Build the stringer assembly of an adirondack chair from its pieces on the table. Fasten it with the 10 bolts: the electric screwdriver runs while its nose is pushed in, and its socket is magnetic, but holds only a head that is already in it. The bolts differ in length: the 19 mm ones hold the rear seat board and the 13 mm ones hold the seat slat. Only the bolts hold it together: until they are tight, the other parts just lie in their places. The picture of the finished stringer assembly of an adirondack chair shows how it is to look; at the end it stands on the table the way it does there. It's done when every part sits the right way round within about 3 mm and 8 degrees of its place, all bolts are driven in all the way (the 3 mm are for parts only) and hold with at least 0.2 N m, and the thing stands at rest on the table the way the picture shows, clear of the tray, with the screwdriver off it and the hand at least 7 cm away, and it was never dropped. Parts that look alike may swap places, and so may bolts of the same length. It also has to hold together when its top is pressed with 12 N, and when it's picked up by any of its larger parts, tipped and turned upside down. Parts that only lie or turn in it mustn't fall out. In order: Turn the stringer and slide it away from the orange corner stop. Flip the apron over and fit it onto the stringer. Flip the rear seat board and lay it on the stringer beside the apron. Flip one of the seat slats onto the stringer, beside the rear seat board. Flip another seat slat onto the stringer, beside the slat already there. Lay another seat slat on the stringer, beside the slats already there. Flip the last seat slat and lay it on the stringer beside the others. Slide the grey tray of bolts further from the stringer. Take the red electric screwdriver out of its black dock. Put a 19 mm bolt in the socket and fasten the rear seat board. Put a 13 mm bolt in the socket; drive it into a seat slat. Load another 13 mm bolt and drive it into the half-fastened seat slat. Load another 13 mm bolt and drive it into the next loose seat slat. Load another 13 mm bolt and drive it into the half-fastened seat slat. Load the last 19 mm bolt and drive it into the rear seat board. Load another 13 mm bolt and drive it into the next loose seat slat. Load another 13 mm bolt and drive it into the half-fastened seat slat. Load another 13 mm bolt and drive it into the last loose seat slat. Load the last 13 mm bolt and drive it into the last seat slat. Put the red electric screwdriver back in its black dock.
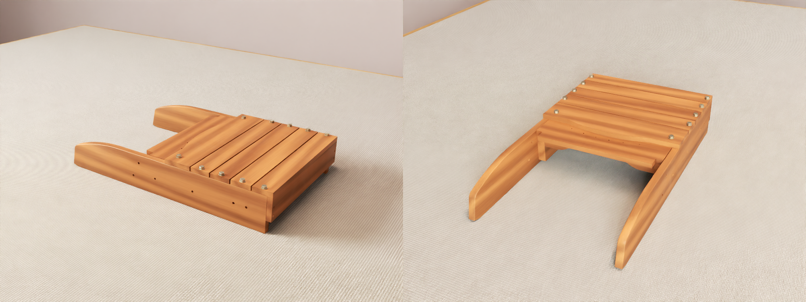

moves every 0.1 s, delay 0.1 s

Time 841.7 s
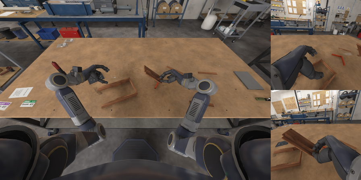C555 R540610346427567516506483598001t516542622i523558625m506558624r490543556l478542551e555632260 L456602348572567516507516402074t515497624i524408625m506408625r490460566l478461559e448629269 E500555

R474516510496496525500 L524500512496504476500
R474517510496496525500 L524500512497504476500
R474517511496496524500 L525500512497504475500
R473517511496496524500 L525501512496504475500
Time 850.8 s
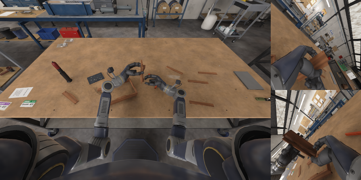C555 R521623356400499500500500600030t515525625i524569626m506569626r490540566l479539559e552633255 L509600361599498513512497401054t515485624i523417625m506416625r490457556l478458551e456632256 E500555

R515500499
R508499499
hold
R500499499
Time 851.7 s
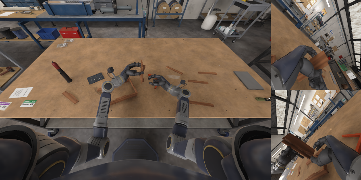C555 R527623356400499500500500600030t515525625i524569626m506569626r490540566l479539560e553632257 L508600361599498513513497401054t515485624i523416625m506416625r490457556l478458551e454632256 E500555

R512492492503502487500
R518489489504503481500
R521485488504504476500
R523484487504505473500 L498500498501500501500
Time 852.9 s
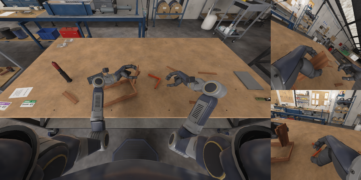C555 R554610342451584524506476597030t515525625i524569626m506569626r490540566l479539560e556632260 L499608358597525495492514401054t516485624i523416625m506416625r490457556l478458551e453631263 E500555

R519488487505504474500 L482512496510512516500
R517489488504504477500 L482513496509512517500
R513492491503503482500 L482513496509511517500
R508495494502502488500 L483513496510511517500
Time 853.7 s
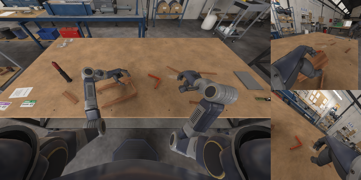C555 R567604336499594535500465594030t515525625i524569626m506569626r490540566l479539560e557632260 L482622355567572480448526418054t516485624i523416625m506416625r490457556l478458551e447626277 E500555

L483514495509512517500
L483514494510512517500
L484514494510511516500
L484514494510511516500
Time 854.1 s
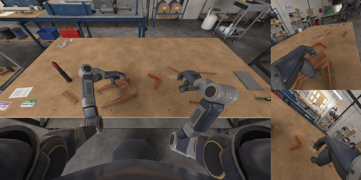C555 R567604336499594535500465594030t515525625i524569626m506569626r490540566l479539560e557632260 L474629353543589482429521433054t516485624i523416625m506416625r490457556l478458551e444624279 E500555

L484514494510512517500
L483514494509511517500
L484516494508510515500
L485517494508510513500
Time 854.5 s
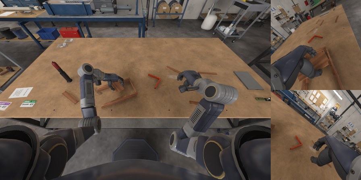C555 R567604336499594534500465594030t515525625i524569626m506569626r490540566l479539560e557632260 L466636351517598491415510449054t516485624i523416625m506416625r490457556l478458551e441625278 E500555

L487519495507507510500
L489520495504504507500
L492516496502502504500
L495511497501501501500
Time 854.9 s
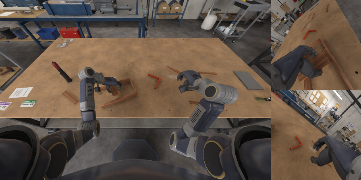C555 R567604336499594534500465594030t515525625i524569626m506569626r490540566l479539560e557632260 L460645349500600499409500459054t516485624i523416625m506416625r490457556l478458551e440627274 E500555

L498506498
hold
hold
hold
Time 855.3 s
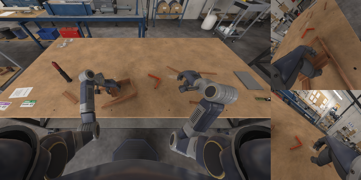C555 R567604336499594534500465594030t515525625i524569626m506569626r490540566l479539560e557632260 L458648349500600500408500460054t516485624i523417625m506417625r490457556l478458551e440627272 E500555

hold
hold
Lt501480496
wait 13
L501500499
L501502499502500500500
L502505499504500500500
L504507499505501500500
L505507498506501500500
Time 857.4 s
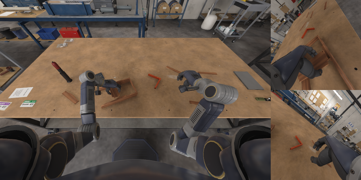C555 R567604336499594534500466594030t515525625i524569626m506569626r490540566l479539560e557632260 L459649349500600503408501460054t516485624i523417625m506417625r490457556l478458551e441628270 E500555

L504506498505500500500
L502504499504500500500
hold
hold
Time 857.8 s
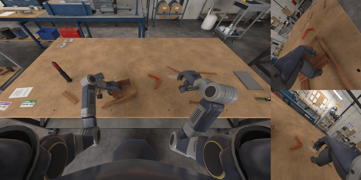C555 R567604336499594535500465594030t515525625i524569626m506569626r490540566l479539560e557632260 L460652349500600510408503461054t516485624i523417625m506417625r490457556l478458551e442630266 E500555

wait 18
L500500499
L500502499
L500503499
L500504499
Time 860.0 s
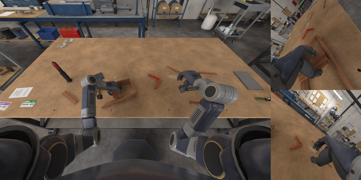C555 R567604336499594534500465594030t515525625i524569626m506569626r490540566l479539560e557632260 L460653349500599510408504461054t516485624i523417625m506417625r490457556l478458551e442630266 E500555

L500504499
L501502498
hold
L501499498
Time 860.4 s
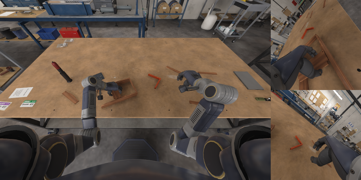C555 R567604336499594534500466594030t515525625i524569626m506569626r490540566l479539560e557632260 L460654349500599510408504461054t516485624i523417625m506417625r490457556l478458551e442630265 E500555

L500500498499500500500
hold
L500500499498500499500
L500501500
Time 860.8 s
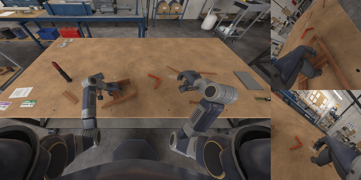C555 R567604336499594534500466594030t515525625i524569626m506569626r490540566l479539560e557632260 L461654348500600509408503461054t516485624i523417625m506417625r490457556l478458551e442630265 E500555

L500501500499500499500
L501500500499500499500
L502500501
L504500501
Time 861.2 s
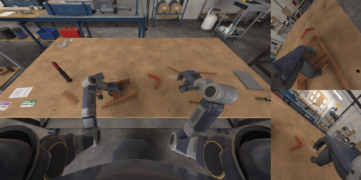C555 R567604336499594535500465594030t515525625i524569626m506569626r490540566l479539560e557632260 L461655349501600507408504461054t515485624i523417625m506417625r490457556l478458551e442630266 E500555

L504500501t501479497
L504500501
hold
L501500500
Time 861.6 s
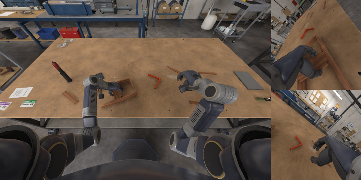C555 R567604336499594535500465594030t515525625i524569626m506569626r490540566l479539560e557632260 L463655349501600506408504461054t515486624i523417625m506417625r490457556l478458551e442630267 E500555

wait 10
Lt501481497i500510500
Lt501483498i500508500m500508499
Lt500488499i500506500m500505500
Lt500496500i499502500m500502500
Lt500501500i500499500m500499500
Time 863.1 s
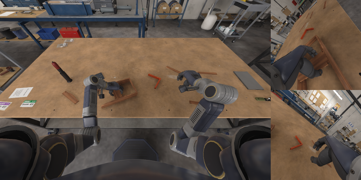C555 R567604336499594535500465594030t515525625i524569626m506569626r490540566l479539560e557632260 L463655350501600506408504461055t515486624i524417625m506416625r490457556l478458551e442630267 E500555

Lt500502500i500498500m500498500
Lt500503500i500496500m500496500
Lt500503500i500496500m500496500
Li500498500m500498500
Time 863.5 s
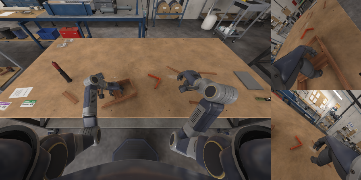C555 R567604336499594534500466594030t515525625i524569626m506569626r490540566l479539560e557632260 L463655350501600506408504461061t515489624i524413626m506413625r490457556l478458551e442630267 E500555

Lt500504500i500501500m500501500r500501502l500501501
Li500501500m500501500r500502506l501502505
Lr500502504l500502504
L500498499r500502507l501501506
L500494499l500501504
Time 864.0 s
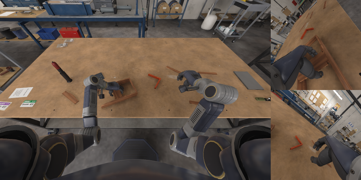C555 R567604336499594535500465594030t515525625i524569626m506569626r490540566l479539560e557632260 L463655350501600507408504461065t515493625i524413626m506413625r490459560l478460555e442630267 E500555

L500490499r500501505l501501504
L500485500r500500502l500500502
L500483499
L500485499
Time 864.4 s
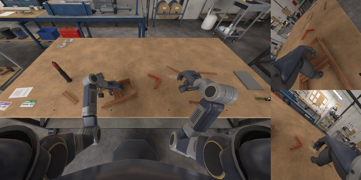C555 R567604336499594535500465594030t515525625i524569626m506569626r490540566l479539560e557632260 L463651350501600507408504461065t515493625i524413626m506413625r490460566l479461559e442629268 E500555

L500489499
hold
hold
hold
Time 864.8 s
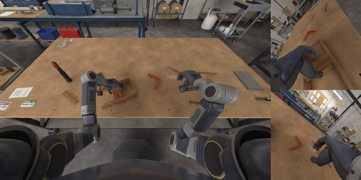C555 R567604336499594534500465594030t515525625i524569626m506569626r490540566l479539560e557632260 L463647350501600507408504461065t515493625i524413626m506413625r490460566l478461560e442628270 E500555

hold
L499499499
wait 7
L499497498500499500500
L495493497501495499500
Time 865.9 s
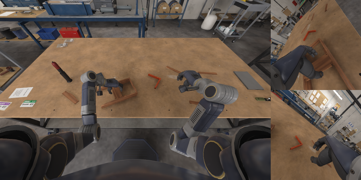C555 R567604336499594534500465594030t515525625i524569626m506569626r490540566l479539560e557632260 L463647350501600507408504461065t515493625i524413626m506413625r490460566l478461560e442628270 E500555

L490486494502489498500
L484478491503483497500
L479471488505478495500
L476465487506473494500
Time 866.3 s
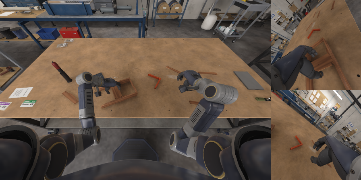C555 R567604336499594534500466594030t515525625i524569626m506569626r490540566l479539560e557632260 L458641347503599510416508447065t515493625i524413626m506413625r490460566l478461560e442630266 E500555

L474463487506471495500
L474463487505471495500
L474463487506472494500
L474463487506472494500
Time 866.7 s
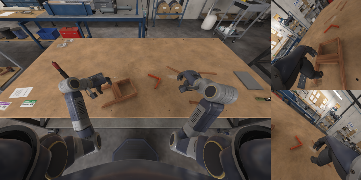C555 R567604336499594534500465594030t515525625i524569626m506569626r490540566l479539560e557632260 L447625343505598521446520418065t515493625i524413626m506413625r490460566l478461560e444632259 E500555

L476464487505472495500
L478468488505474495500
L483474491504479496500
L488481493503486497500
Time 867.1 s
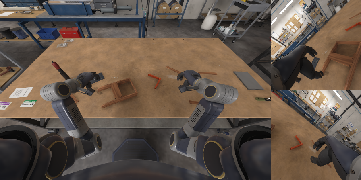C555 R567604336499594535500465594030t515525625i524569626m506569626r490540566l479539560e557632260 L436609338502595531486531406065t515493625i524413626m506413625r490460566l479461560e444632258 E500555

L493489495502492499500
L496495498
L499499499500499500500
L500500499
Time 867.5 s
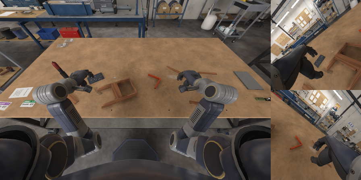C555 R567604336499594534500465594030t515525625i524569626m506569626r490540566l479539560e557632260 L433604336500594534500534406065t515493625i524413626m506413625r490460566l479461560e444632260 E500555

hold
hold
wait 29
B500501500
B500506500
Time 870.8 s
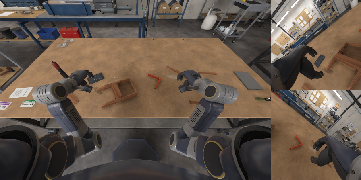C555 R567604336499594534500465594030t515525625i524569626m506569626r490540566l479539560e557632260 L433604336500594534501534406065t515493625i524413626m506413625r490460566l479461560e444632260 E500555

B500514500
B500523500
R496498499500500499500 B500532500
B500540500
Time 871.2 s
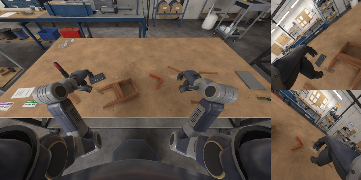C555 R566602336499594534500466594030t515525625i524569626m506569626r490540566l479539560e555630260 L432601337500594534500534406065t515493625i524413626m506413625r490460566l479461560e442630260 E500555

B500547500
B500553501
B500558501
B500563500
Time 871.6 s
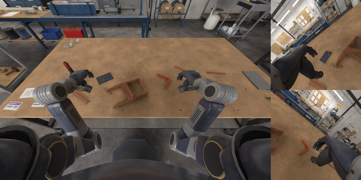C555 R562606333499594534500466594030t515525625i524569626m506569626r490540566l479539560e551633257 L427605334500594534500534406065t515493625i524413626m506413625r490460566l479461560e438633257 E500555

B500566500
B500568500
B500569500
B500568500
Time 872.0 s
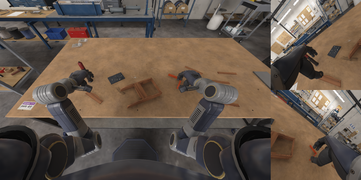C554 R562601337500594534501466594030t515525625i524569626m506569626r490540566l479539560e551629261 L428601339501594534499534406065t515493625i524413626m506413625r490460566l479461560e438629262 E500555

B500566501
B500564501
B500560500
B500555500
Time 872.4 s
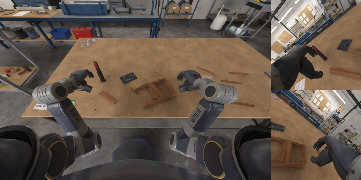C555 R562602337500594534500466594030t515525625i524569626m506569626r490540566l479539560e552630261 L428602337500594534500534406065t515493625i524413626m506413625r490460566l479461560e439630261 E500555

B500549500
B500542500
B500535500
B500527501
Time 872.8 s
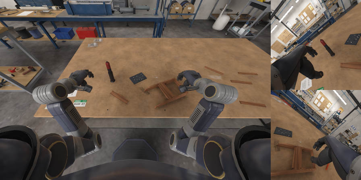C555 R566600337500594534501466594030t515525625i524569626m506569626r490540566l479539560e555627261 L431600339501594534499534406065t515493625i524413626m506413625r490460566l479461560e442627263 E500555

B500518500
B500509500
hold
hold
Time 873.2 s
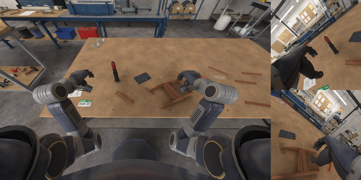C555 R569603337499594534499466594030t515525625i524569626m506569626r490540566l479539560e560631261 L434603336500594534501534406065t515493625i524413626m506413625r490460566l479461560e447631260 E500555

hold
hold
hold
hold
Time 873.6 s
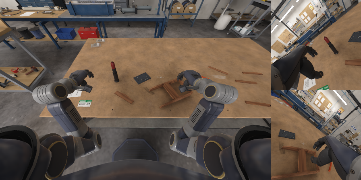C555 R570604342499594534499466594030t515525625i524569626m506569626r490540566l479539560e560632265 L435603341500594534501534406065t515493625i524413626m506413625r490460566l479461560e447632265 E500555

hold
hold
hold
hold
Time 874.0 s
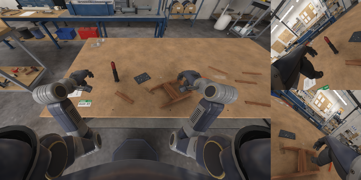C555 R569604337499594534499466594030t515525625i524569626m506569626r490540566l479539560e559631261 L434603336500594534501534406065t515493625i524413626m506413625r490460566l479461560e446631260 E500555

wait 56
Rt500498500i500502500m500499499
Rt500490501i498512502m499489492
Rt500477501i496525501m499480477
Rt500469499i495528499m500477460
Rt500473497i494524496m501486460
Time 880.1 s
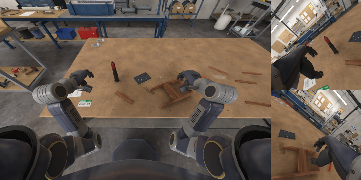C555 R569603337499594534499466594040t515515626i522582628m505558616r490540566l479539560e559631261 L434603336500594534501534406065t515493625i524413626m506413625r490460566l479461560e446631260 E500555

Ri495513497
Rm501500489
Rm500500496
Rt500501500
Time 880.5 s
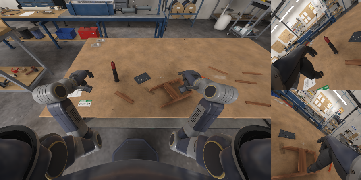C555 R569603337499594534499466594071t515489623i516606624m506544576r490540566l479539560e559631261 L434603336500594534501534406065t515493625i524413626m506413625r490460566l479461560e446631260 E500555

Rt500515502i499492502
Rt500517499i499489502
Rt501515495i500488501
Rt500511488i500489495
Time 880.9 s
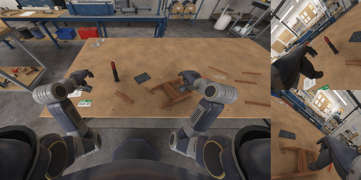C555 R569603337499594534499466594052t515503624i515596626m506544575r490540566l479539560e559631261 L434603336500594534501534406065t515493625i524413626m506413625r490460566l479461560e446631260 E500555

Rt500509486i500491491
Rt500505491i500489485
Rt500503495i500496492
Ri500497493
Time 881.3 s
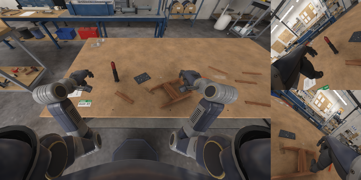C555 R569603337499594534499466594034t515513610i515581614m506544575r490540566l479539560e559631261 L434603336500594534501534406065t515493625i524413626m506413625r490460566l479461560e446631260 E500555

Rt500504499i500499502m500500499l500500499
Rt501507499i501494501m500500497r500500497l500500498
Rt500499500i500499498m500499500r500500501l500501500
Rm500500501r500500501l500500501
